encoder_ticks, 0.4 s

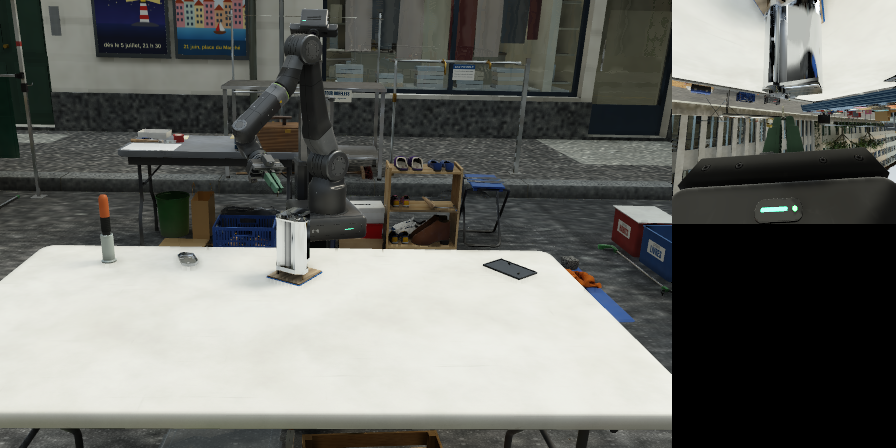R joints 61 23 103 71 66 53, 395 -248 1029, 83 30 -48, -38 92 -9, 6. Torso joints 445. Base. Camera 2240 -551 1518, -92 25 -31, 25 97 2
2741,2313,3225,2856,2803,2654,6,445,0,0,2048

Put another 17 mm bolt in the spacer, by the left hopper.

2752,2349,3220,2920,2774,2688,0,445,0,0,2048
